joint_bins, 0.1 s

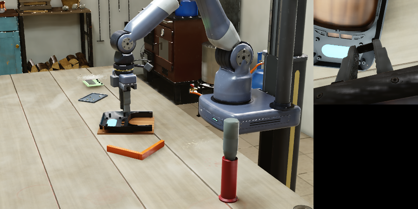R joints -6 37 89 0 54 2, 505 51 90, 0 0 -100, -6 100 1, 26. Torso joints 430. Base. Camera 966 1583 604, -34 -89 -30, -94 35 -1

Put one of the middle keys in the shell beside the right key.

133 131 130 128 122 144 54 128 128 128 128
